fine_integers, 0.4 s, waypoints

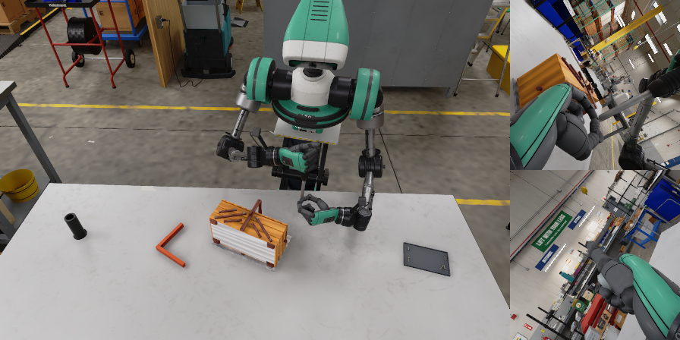R 444 88 396, -60 77 22, 80 59 10, 0, tips 67 95 79, 21 33 70, 5 29 61, -11 28 57, -27 36 68. L 476 40 172, -49 -86 16, -87 50 1, 0, tips 18 -41 106, 19 -53 107, 6 -45 62, -10 -43 56, -22 -41 51. Base. Camera 1273 101 1053, -70 -19 -69, -26 97 -1
44400,8819,39645,-5459,-12857,-8544,0,6706,9497,7921,2148,3267,7046,503,2941,6063,-1112,2760,5721,-2701,3608,6818,47581,3993,17241,7460,-12589,8568,0,1791,-4061,10556,1937,-5304,10719,642,-4503,6239,-977,-4277,5588,-2173,-4149,5095,0,0,0

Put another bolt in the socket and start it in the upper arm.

44353,8834,39692,-5475,-12908,-8536,0,6443,9566,7955,2195,3369,6539,503,3215,5818,-1113,2864,5478,-2734,3738,6485,47581,3927,17373,7470,-12600,8578,0,1808,-4535,10317,1947,-4832,10481,642,-4425,6310,-988,-4277,5574,-2134,-4128,5126,8,-4,-2
